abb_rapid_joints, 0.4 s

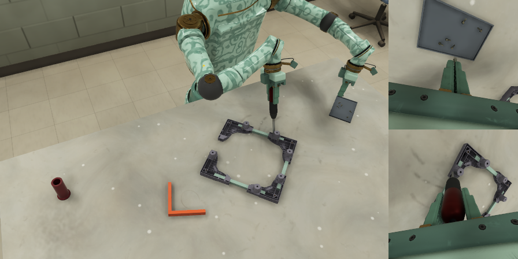R joints 94 29 -79 123 118 -137 -113, 473 -112 170, 35 -13 -93, 88 -29 38, 32. L joints 73 41 -57 84 111 -111 -81, 584 242 78, 4 -22 -98, 47 -86 21, 2. Torso joints 234. Base. Camera 1024 -967 1086, -51 42 -75, 63 78 0
T_ROB_R: MoveAbsJ [94.2,29.4,-78.8,122.6,118.1,-137.1,-112.7], vmax, fine, tool0;
T_ROB_R: g_MoveTo 31.6;
T_ROB_L: MoveAbsJ [73.3,40.9,-56.6,84.2,111.3,-110.6,-80.5], vmax, fine, tool0;
T_ROB_L: g_MoveTo 1.6;
Set_torso [233.9];
Set_base [0.0,0.0,0.0];

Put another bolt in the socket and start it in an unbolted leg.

T_ROB_R: MoveAbsJ [95.6,28.5,-82.1,126.0,116.4,-137.9,-107.7], vmax, fine, tool0;
T_ROB_R: g_MoveTo 0.0;
T_ROB_L: MoveAbsJ [73.3,45.1,-59.0,89.8,114.4,-101.5,-39.1], vmax, fine, tool0;
T_ROB_L: g_MoveTo 0.0;
